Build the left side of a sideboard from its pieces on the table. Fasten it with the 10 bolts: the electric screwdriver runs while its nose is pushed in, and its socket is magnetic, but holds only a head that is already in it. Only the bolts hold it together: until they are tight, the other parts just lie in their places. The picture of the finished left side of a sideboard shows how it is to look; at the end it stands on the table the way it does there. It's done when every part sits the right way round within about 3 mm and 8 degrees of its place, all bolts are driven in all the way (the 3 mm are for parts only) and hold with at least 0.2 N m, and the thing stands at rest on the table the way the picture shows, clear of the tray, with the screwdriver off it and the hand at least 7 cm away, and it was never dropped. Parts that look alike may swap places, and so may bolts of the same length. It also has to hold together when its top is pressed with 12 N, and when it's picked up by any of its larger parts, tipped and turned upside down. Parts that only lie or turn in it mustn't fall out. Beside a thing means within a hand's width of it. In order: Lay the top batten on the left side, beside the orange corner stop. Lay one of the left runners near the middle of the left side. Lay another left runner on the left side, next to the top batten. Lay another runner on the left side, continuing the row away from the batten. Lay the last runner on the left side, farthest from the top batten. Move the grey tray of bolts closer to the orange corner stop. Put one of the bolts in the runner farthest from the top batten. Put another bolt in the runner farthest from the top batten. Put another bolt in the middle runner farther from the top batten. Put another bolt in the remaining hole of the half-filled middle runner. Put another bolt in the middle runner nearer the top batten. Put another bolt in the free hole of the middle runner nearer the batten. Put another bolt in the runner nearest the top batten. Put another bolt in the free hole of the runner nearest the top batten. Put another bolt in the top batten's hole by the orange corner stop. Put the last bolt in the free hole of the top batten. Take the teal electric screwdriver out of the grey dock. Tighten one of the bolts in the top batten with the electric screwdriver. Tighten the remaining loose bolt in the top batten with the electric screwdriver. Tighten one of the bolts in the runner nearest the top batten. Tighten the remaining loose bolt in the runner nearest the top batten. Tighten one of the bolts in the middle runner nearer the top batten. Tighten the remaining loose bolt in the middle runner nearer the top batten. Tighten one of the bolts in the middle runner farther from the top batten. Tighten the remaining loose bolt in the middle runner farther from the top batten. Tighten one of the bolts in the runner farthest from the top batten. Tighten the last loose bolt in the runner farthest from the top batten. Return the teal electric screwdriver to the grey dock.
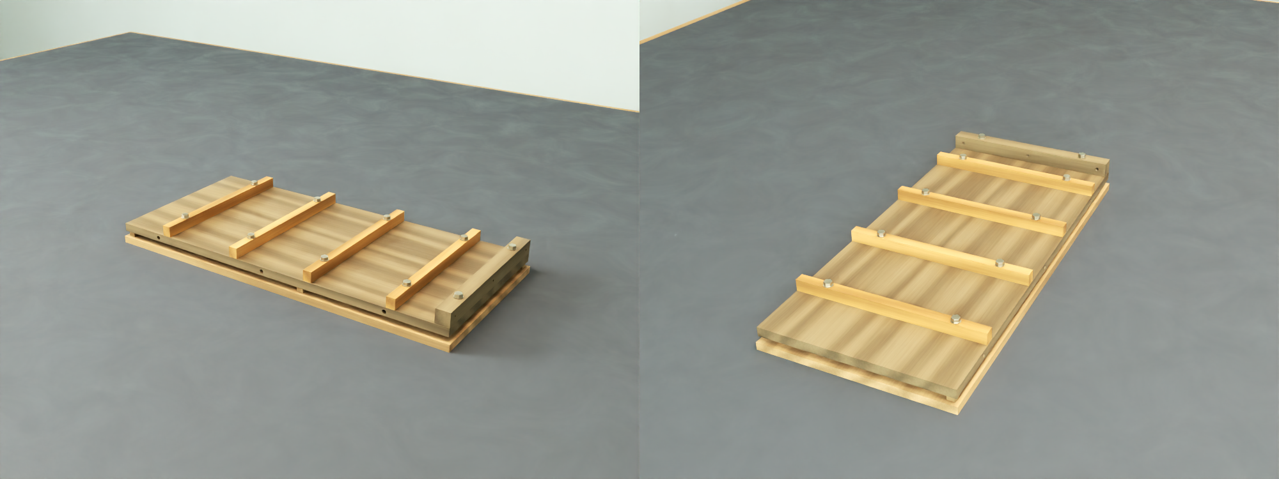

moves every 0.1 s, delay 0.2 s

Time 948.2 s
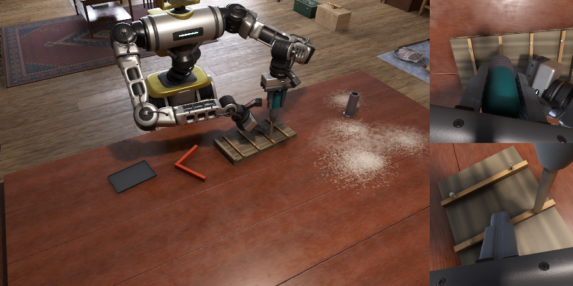C540 R546712519568570522530500405000e439674491 L551675507500600500403500475034e583650565

hold
hold
hold
hold
hold
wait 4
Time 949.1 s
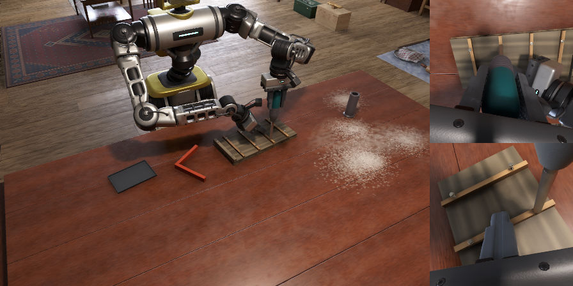C540 R546712519568570522530500405000e439674491 L551675507500600500403500475034e583650565

hold
hold
hold
hold
hold
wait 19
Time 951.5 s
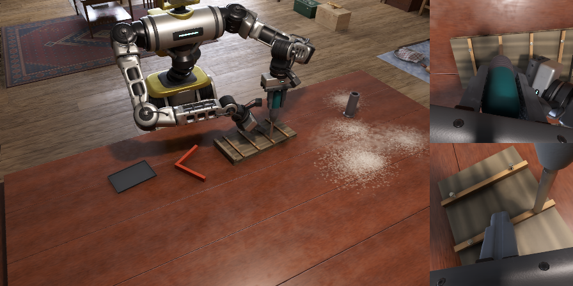C540 R546712519568570522530500405000e439674491 L551675507500600500403500475034e583650565

hold
hold
hold
hold
hold
hold
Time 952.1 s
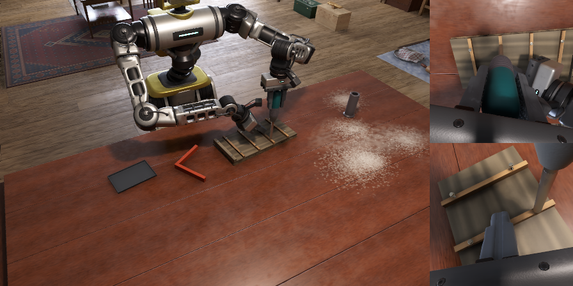C540 R546712519568570522530500405000e439674491 L551675507500600500403500475034e583650565

hold
hold
L501505500e502498503
L501503500
L501499500e503493502
L501495500e504489501
